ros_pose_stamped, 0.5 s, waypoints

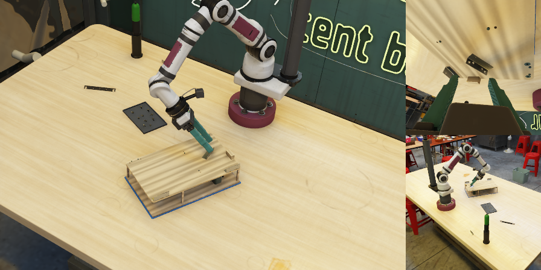R 340 14 115, -20 63 -75, -83 -51 -22, 52. Camera 1498 624 1301, -66 -36 -66, -52 85 5
pose: {position: {x: 0.3400, y: 0.0142, z: 0.1148}, orientation: {x: -0.834, y: 0.423, z: 0.246, w: 0.255}}
gripper: {position: 0.0520}

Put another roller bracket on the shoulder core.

pose: {position: {x: 0.3402, y: 0.0095, z: 0.1179}, orientation: {x: -0.966, y: 0.209, z: 0.101, w: 0.115}}
gripper: {position: 0.0214}
